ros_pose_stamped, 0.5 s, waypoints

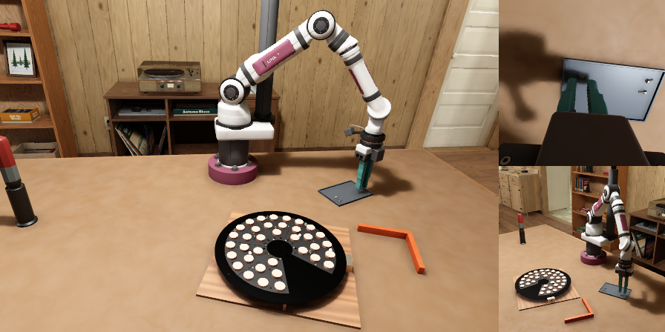R 164 390 32, 1 0 -100, 38 -92 0, 14. Camera 951 -117 520, -88 16 -46, 16 99 4
pose: {position: {x: 0.1638, y: 0.3902, z: 0.0317}, orientation: {x: -0.981, y: -0.194, z: -0.006, w: 0.001}}
gripper: {position: 0.0143}

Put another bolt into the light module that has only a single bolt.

pose: {position: {x: 0.1642, y: 0.3942, z: 0.0334}, orientation: {x: -0.998, y: 0.050, z: -0.023, w: 0.001}}
gripper: {position: 0.0126}
